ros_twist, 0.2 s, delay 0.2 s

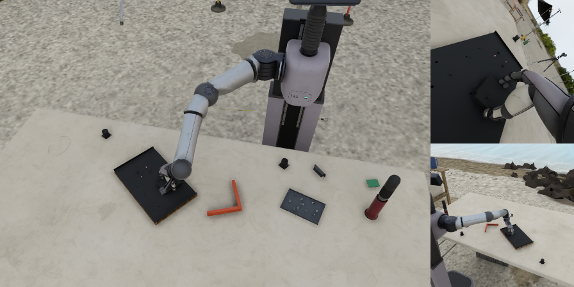R 504 -452 37, -1 0 -100, -62 -79 1, 61, tips 13 2 104, 20 76 106, 5 76 105, -8 34 55. Base. Camera 1186 -95 1125, -64 -15 -76, -22 98 -1

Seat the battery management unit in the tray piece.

twist: {linear: {x: -0.001, y: 0.002, z: 0.015}, angular: {x: 0.00, y: 0.00, z: 0.00}}
gripper: {position: 0.074}
thumb: {thumb_x: 0.000, thumb_y: 0.000, thumb_z: 0.000}
index: {index_x: 0.000, index_y: 0.000, index_z: 0.000}
middle: {middle_x: 0.000, middle_y: 0.000, middle_z: 0.000}
ring: {ring_x: 0.000, ring_y: 0.000, ring_z: 0.000}
cmd_vel: {linear: {x: 0.000, y: 0.000}, angular: {z: 0.00}}
